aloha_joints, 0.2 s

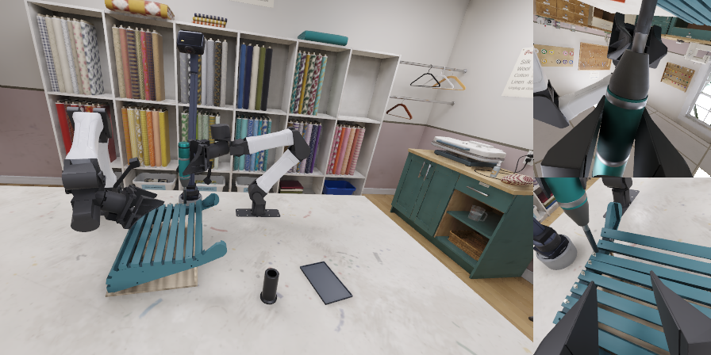R joints 17 17 103 83 33 60, 268 -67 173, -44 74 -51, 84 54 6, 62. L joints 89 -40 145 -9 130 5, 171 -3 231, 65 -75 -9, 76 65 -1, 37. Camera 990 135 556, -91 18 -37, 15 98 11
[1.554, -0.693, 2.538, -0.153, 2.261, 0.087, 0.50, 0.292, 0.291, 1.796, 1.449, 0.580, 1.044, 0.83]

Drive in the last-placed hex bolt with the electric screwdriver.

[1.552, -0.684, 2.538, -0.152, 2.261, 0.087, 0.37, 0.292, 0.291, 1.796, 1.449, 0.580, 1.044, 0.83]
